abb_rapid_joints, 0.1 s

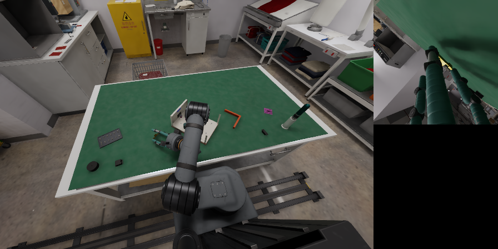R joints -84 109 69 131 -37 -95 100, 489 254 42, 67 67 -32, -23 -22 -95, 66. Torso joints 680. Base. Camera 12 152 745, 58 -13 -80, -22 -98 0
MoveAbsJ [-83.8,108.8,69.0,130.9,-36.8,-94.9,99.8], vmax, fine, tool0;
g_MoveTo 66.1;
Set_torso [680.0];
Set_base [0.0,0.0,0.0];

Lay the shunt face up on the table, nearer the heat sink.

MoveAbsJ [-83.5,108.5,70.9,129.5,-36.4,-95.6,99.2], vmax, fine, tool0;
g_MoveTo 58.8;
